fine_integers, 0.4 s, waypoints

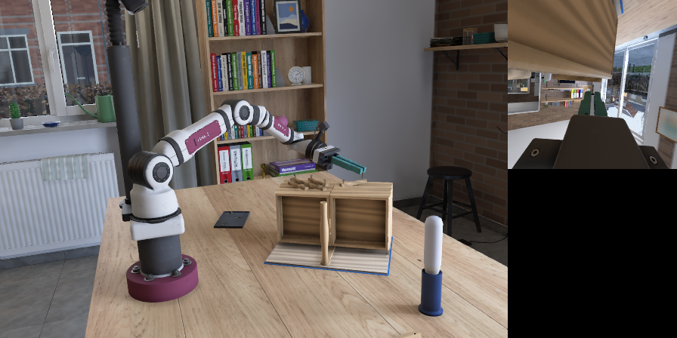R 574 80 206, 48 -84 -24, 87 50 0, 6. Camera -18 -1036 523, 24 94 -23, 96 -26 -6
57417,7976,20614,9452,16268,-7348,609

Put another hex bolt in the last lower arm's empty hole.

57662,8131,20165,9429,16273,-7318,0
